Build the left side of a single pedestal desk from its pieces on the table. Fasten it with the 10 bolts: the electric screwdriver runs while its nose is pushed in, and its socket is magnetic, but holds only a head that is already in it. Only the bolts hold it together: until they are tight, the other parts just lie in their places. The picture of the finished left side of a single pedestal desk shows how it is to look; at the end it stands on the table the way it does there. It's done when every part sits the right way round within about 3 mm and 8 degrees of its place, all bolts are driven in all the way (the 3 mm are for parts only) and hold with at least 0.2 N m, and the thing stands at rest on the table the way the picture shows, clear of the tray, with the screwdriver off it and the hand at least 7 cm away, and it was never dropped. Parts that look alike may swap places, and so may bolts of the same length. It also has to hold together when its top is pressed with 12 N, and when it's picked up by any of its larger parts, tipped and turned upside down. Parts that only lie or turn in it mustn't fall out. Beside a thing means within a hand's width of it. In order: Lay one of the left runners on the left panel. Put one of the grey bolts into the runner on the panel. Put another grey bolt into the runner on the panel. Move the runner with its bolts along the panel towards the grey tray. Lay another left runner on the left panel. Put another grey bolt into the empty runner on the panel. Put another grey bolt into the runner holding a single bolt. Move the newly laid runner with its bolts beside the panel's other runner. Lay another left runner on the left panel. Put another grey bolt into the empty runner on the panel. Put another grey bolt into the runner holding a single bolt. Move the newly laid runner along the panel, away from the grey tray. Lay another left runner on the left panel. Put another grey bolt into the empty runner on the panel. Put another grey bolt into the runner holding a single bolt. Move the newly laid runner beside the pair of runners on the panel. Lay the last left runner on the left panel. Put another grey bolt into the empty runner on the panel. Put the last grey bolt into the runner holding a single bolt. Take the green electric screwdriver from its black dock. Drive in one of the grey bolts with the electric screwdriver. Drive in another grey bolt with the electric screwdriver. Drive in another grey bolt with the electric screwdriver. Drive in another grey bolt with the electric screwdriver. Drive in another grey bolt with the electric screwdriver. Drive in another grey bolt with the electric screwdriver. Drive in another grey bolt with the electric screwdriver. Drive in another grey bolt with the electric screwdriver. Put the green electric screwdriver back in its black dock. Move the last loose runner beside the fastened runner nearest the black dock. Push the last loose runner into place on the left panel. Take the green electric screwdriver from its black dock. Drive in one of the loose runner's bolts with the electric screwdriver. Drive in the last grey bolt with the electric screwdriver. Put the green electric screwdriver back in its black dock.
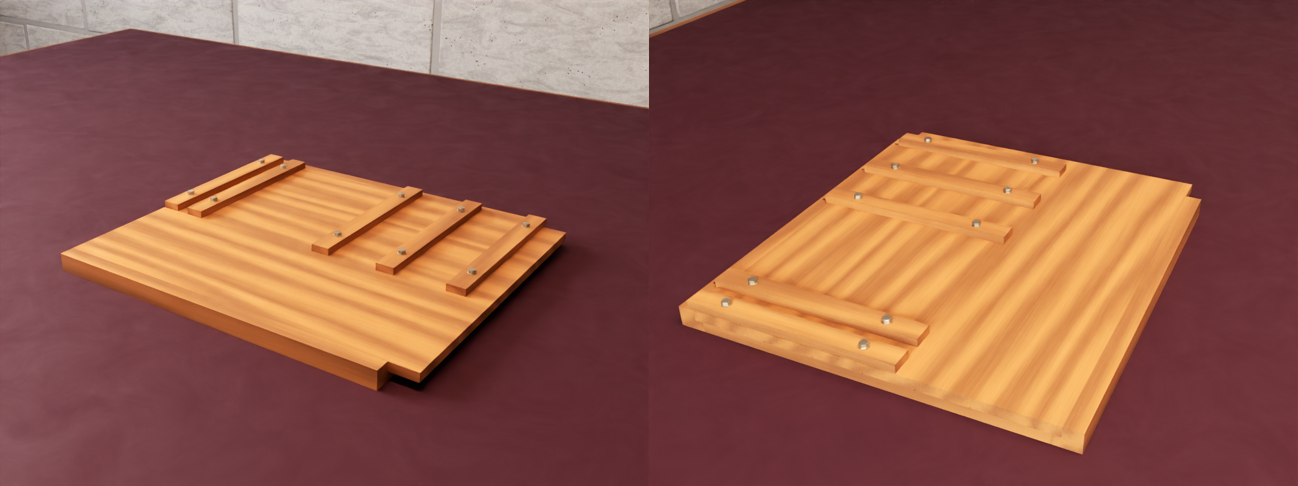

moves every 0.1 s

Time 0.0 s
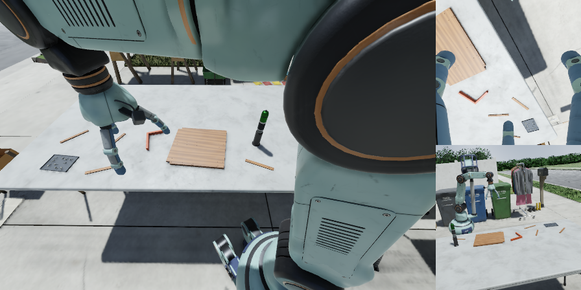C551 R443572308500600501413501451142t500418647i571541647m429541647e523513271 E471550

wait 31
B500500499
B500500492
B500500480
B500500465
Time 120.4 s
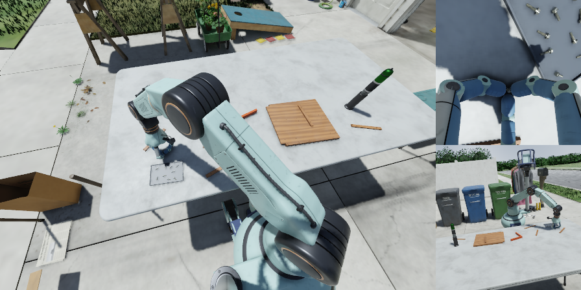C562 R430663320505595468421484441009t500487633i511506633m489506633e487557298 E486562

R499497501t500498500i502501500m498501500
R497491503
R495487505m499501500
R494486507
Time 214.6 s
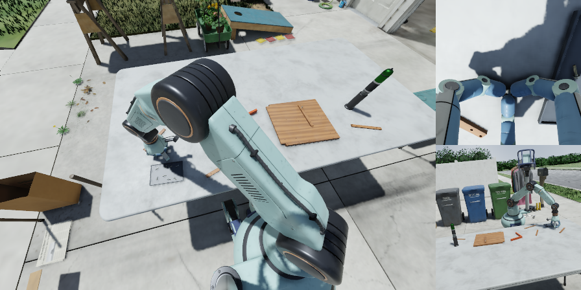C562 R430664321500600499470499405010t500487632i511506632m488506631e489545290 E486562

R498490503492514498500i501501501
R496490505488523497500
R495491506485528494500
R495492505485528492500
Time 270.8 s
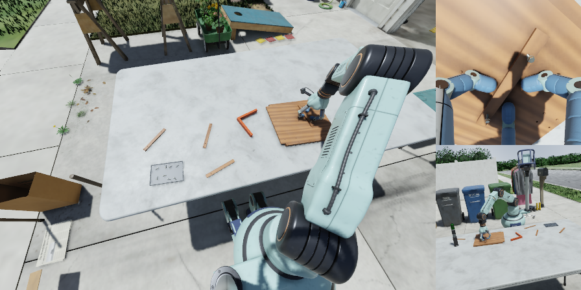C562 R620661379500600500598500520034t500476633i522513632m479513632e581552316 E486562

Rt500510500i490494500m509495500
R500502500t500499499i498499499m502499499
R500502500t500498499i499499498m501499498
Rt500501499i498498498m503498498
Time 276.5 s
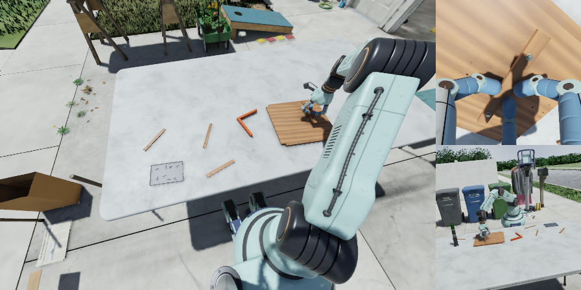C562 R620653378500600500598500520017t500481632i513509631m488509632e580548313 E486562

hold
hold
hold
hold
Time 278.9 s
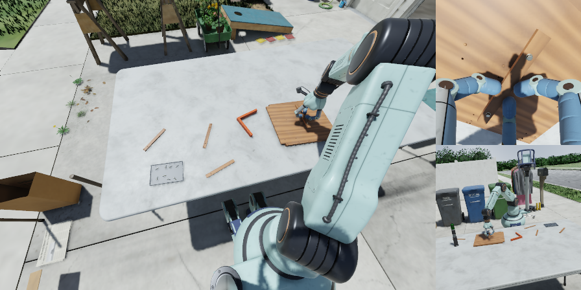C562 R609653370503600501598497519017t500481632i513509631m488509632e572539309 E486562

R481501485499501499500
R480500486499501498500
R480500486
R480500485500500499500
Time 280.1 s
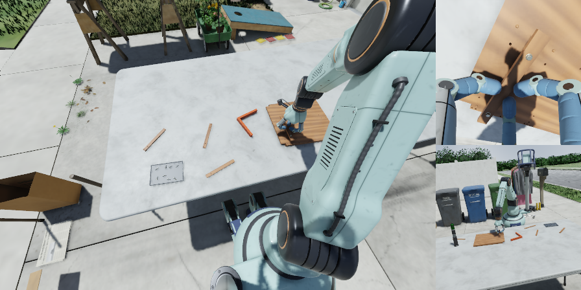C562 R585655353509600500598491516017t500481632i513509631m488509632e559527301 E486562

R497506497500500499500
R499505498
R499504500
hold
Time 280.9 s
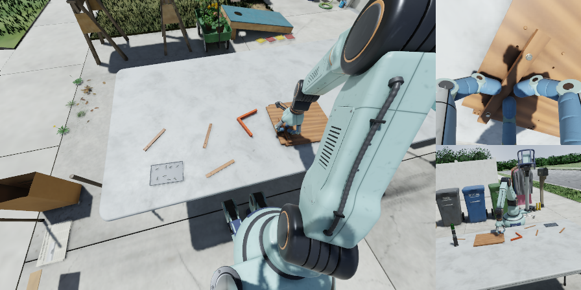C562 R584657352510600500598490516017t500481632i513509631m488509632e558527301 E486562

hold
hold
hold
hold
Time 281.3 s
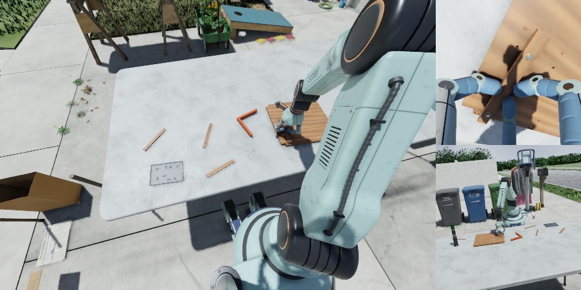C562 R584657352510600500598490516017t500481632i513509631m488509632e558527301 E486562

hold
hold
hold
hold
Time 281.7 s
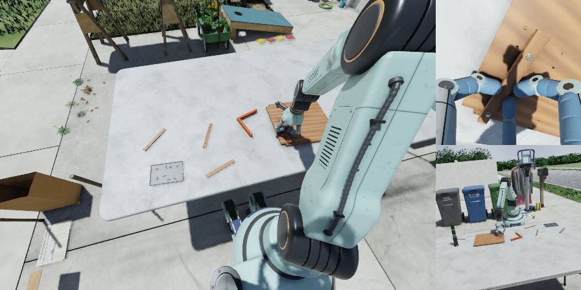C562 R584657352510600500598490516017t500481632i513509631m488509632e558527301 E486562

hold
hold
hold
hold
hold
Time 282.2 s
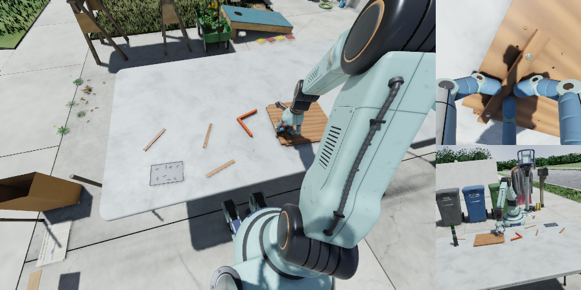C562 R584657352510600500598490516017t500481632i513509631m488509632e558527301 E486562

hold
hold
hold
hold
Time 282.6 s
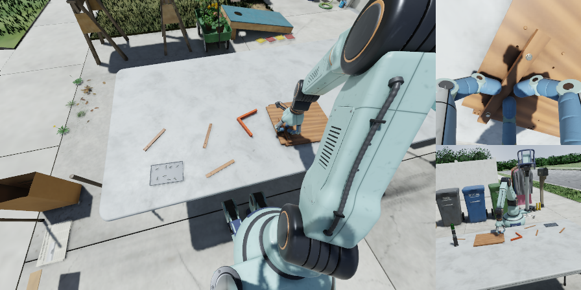C562 R584657352510600500598490516017t500481632i513509631m488509632e558527301 E486562

hold
Rm500497499
hold
Rm501498499
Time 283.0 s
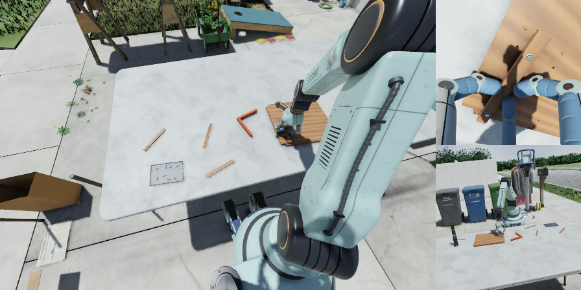C562 R584657352510600500598490516017t500481632i513509631m487508632e558527301 E486562

hold
hold
hold
hold
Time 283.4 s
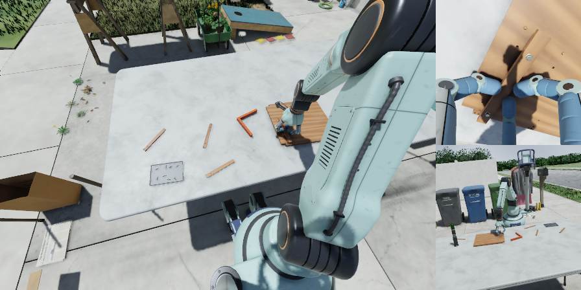C562 R584657352510600500598490516017t500481632i513509631m488508632e558527301 E486562

hold
hold
hold
hold
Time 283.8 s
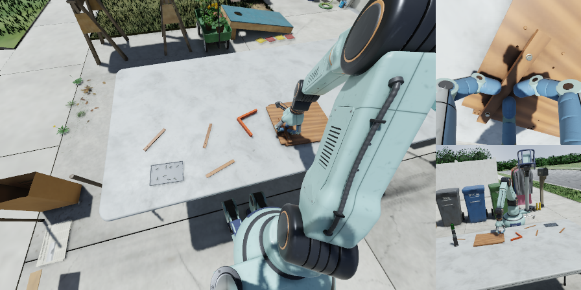C562 R584657352510600500598490516017t500481632i513509631m488508632e558527301 E486562

hold
hold
hold
hold
hold
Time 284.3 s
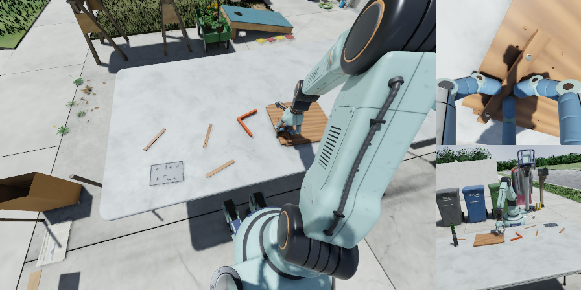C562 R584657352510600500598490516017t500481632i513509631m488508632e558527301 E486562

R498501499
R496501499
R494501499
R494501499
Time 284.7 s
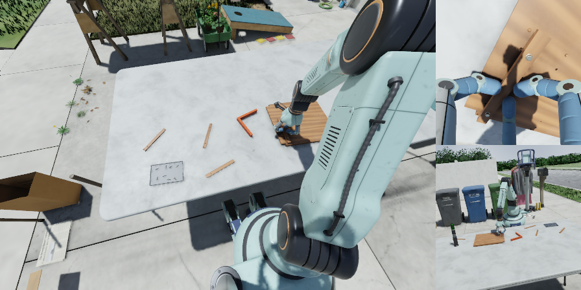C562 R582658352510600500598490516017t500481632i513509631m488508632e558527301 E486562

R496500500500501500500
hold
R500500500
hold
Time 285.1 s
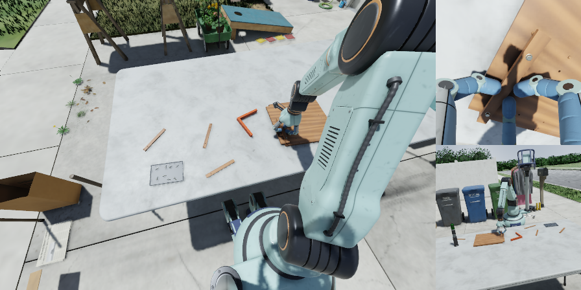C562 R581658352510599500598490515017t500481632i513509631m488508632e557527301 E486562

hold
hold
hold
hold
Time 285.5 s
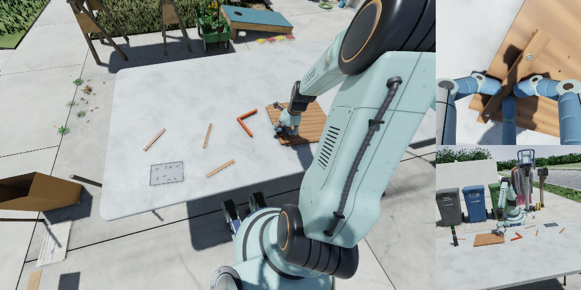C562 R581658352510600500598490515017t500481632i513509631m488508632e557527301 E486562

hold
hold
hold
hold
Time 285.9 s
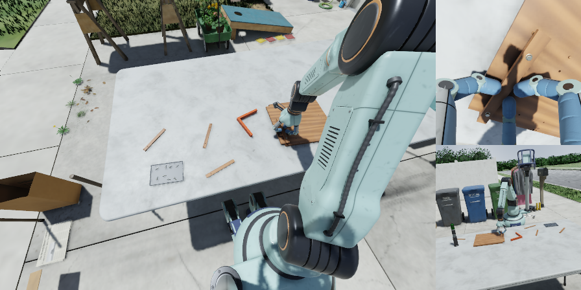C562 R581658352510600500598490515017t500481632i513509631m488508632e557527301 E486562

R499501500
R499502500i500498500
R500503500
hold
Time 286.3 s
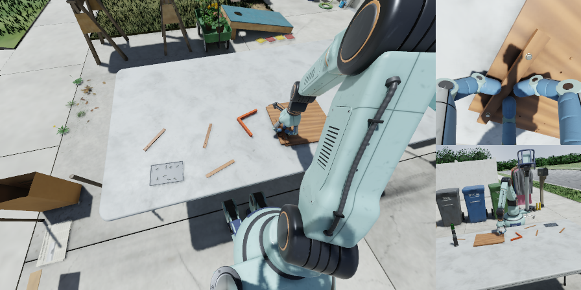C562 R581658352510600500598490515017t500481632i513509631m488509632e557528302 E486562

R500502500i499498499
R500503500
R500504500
R500503501
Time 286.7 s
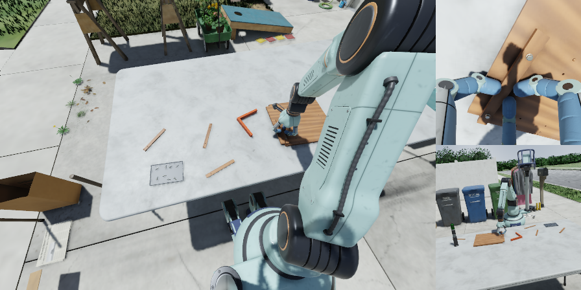C562 R581660352510600500598490515017t500481632i513509632m488509632e557528303 E486562

hold
R500501500
hold
Rt500503499i499498499
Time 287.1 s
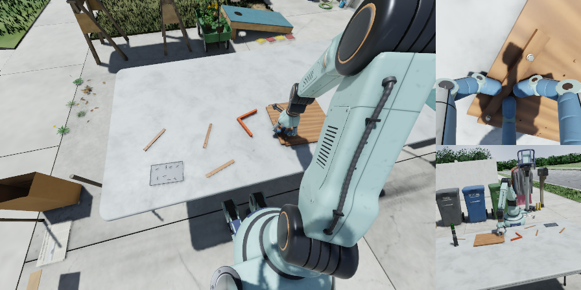C562 R581660352510600500598490515016t500482632i513508631m488508631e557529303 E486562

Rm501498499
hold
hold
hold
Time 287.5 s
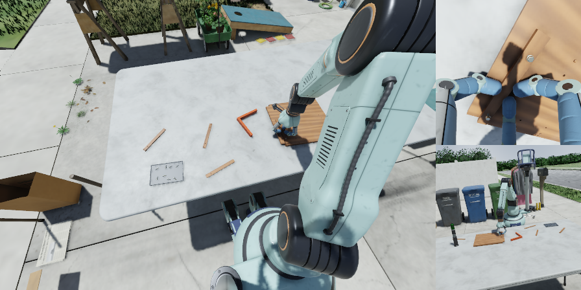C562 R581660352510600500598490515016t500482632i513508631m488508631e557529303 E486562

hold
hold
hold
R500500500
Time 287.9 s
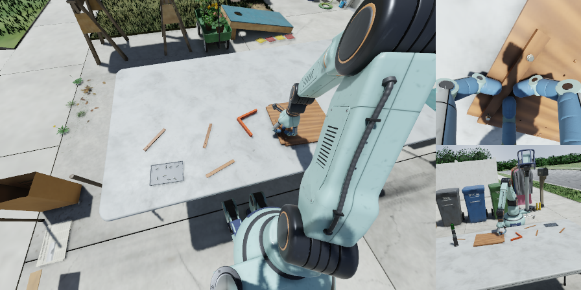C562 R581660352510600500598490515016t500482632i513508631m488508631e557529303 E486562

Rt500503499
R500499500t500502499i499499499m501499499
Rt500500499i500499500m500499500
Rt500498500i502501500m498501500
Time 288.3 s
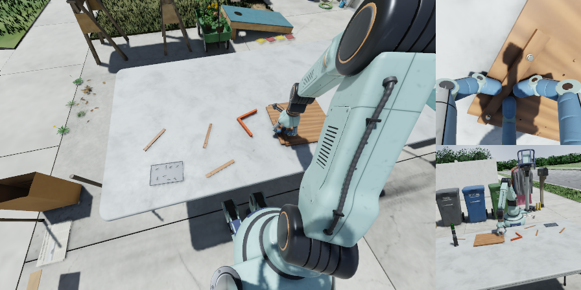C562 R581660352510600500598490515016t500482632i512508631m488508631e557528303 E486562

Rt500496500i503502500m497502500
Rt500497500i504502500m496503500
Rt500499500i503502501m496502501
Ri503501501
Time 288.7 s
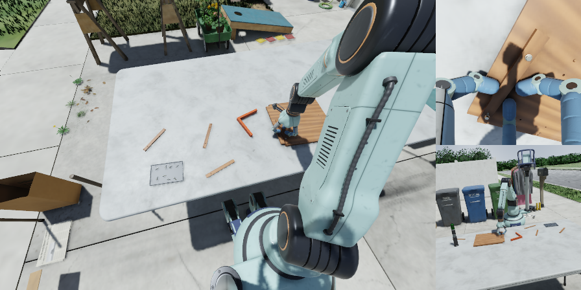C562 R581660352510600500598490515023t500478632i516510631m484511631e557528303 E486562

Rm498500501
hold
R500499500
R500497500
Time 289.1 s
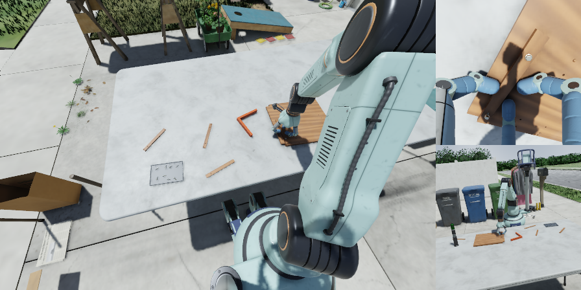C562 R581660352510600500598490515025t500479632i518511632m483511632e557528303 E486562

R500494500m499500500
R500488500t500493500i506503500m493503500
R500478500
R500476500m495503500
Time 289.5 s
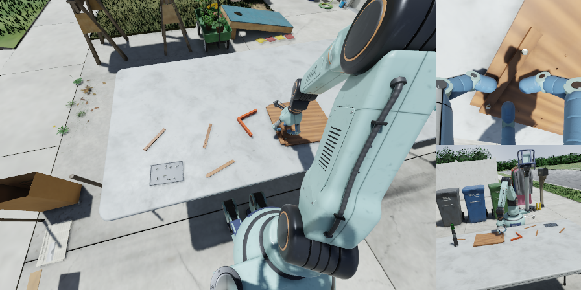C562 R581654352510599500598490515035t500474632i522513632m478512632e556525299 E486562

R500486500
hold
hold
hold
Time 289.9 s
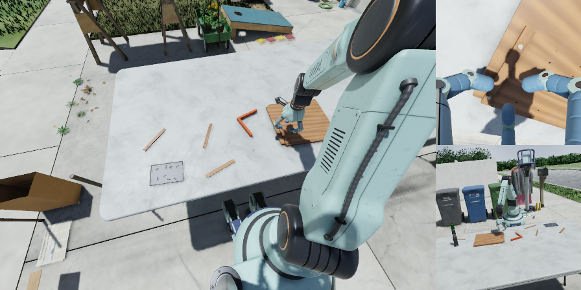C562 R581650352510599500598490515039t500472632i524514632m476514632e556524297 E486562

hold
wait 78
R498500499500499500500
R492499498500497501500
R484498496500495501500
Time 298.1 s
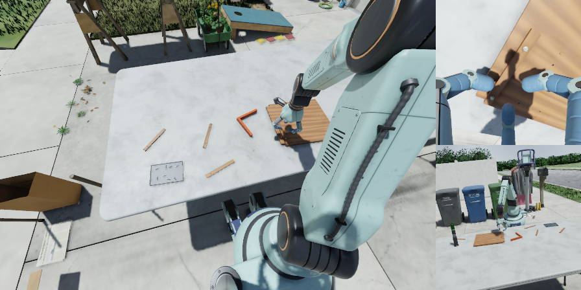C562 R579650352509600500598491518039t500472632i524514632m476514632e555523297 E486562

R473497494499492501500
R462496491499488501500
R454495488499485501500
R449494486498484501500t500498500i502501500m498501500
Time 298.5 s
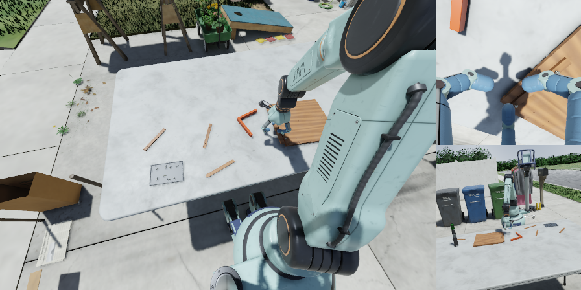C562 R561648347508600501593492537040t500472632i524514632m476514632e549520292 E486562

R448494487498484502500
R448495487498483502500
R448495487499483502500
R448495487499484503500
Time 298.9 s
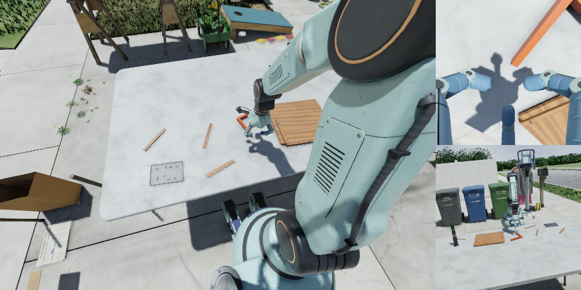C562 R538646341507600501580494559043t500470632i525515632m474515632e541517287 E486562

R448495487498484503500
R448495486498483502500
R447494486499483502500
R447494487499483502500
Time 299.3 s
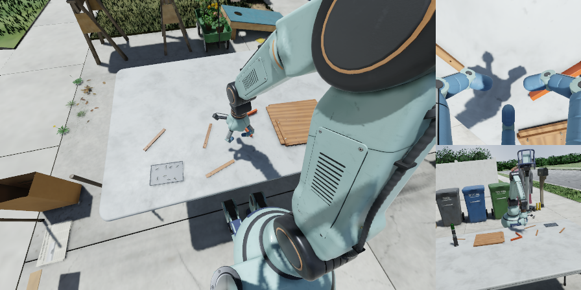C562 R515643335504600500563497578044t500470632i525515632m474515632e535515283 E486562

R447495488499483503500
R447495488499483503500
R447494487499484502500
R449494487499484502500
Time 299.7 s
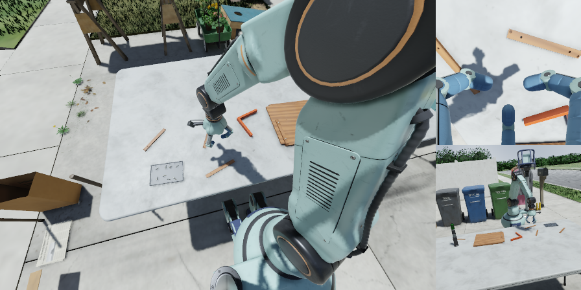C562 R492641330502600500541499591044t500470632i525515632m474515632e528516281 E486562

R454496489499486502500
R462497492499488502500
R473497495500491502500
R484498496500495502500
